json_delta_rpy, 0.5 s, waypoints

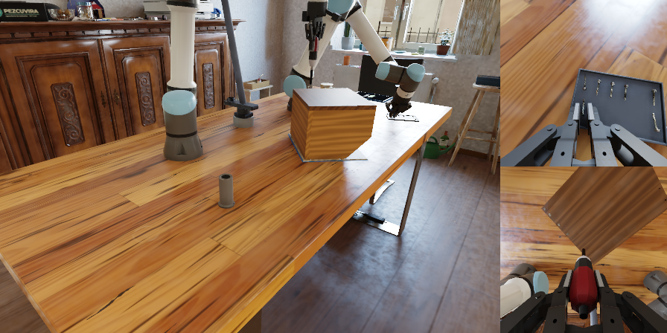R 312 67 382, 0 0 -100, 6 -100 0, 31. L 522 575 31, -32 44 -84, 80 60 0, 10. Camera 989 -1130 489, -58 69 -43, 76 64 1

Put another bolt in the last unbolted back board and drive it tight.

{"right": {"position": {"x": 0.1, "y": 0.0, "z": 0.9}, "grip": 0.23}, "left": {"position": {"x": -0.2, "y": 0.1, "z": -0.6}, "rotation": {"roll": 0.0, "pitch": 0.0, "yaw": 0.5}, "grip": 0.00}}
